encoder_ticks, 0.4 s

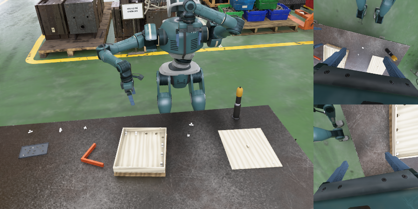R joints 69 72 -68 103 -87 89 -57, 426 -351 178, -1 17 -99, 100 -5 -2, 110. L joints 114 8 -68 87 -65 115 -91, 352 -13 462, 0 0 -100, 0 100 0, 110. Torso joints 387. Base. Camera 1825 -283 1035, -84 4 -55, 8 100 -4
2832,2865,1276,3220,1058,3063,1402,110,3346,2142,1280,3036,1307,3358,1013,110,387,0,0,2048

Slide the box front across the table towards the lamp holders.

2951,2794,1112,3213,1003,3045,1513,110,3350,2140,1282,3029,1309,3362,1011,110,382,0,0,2048
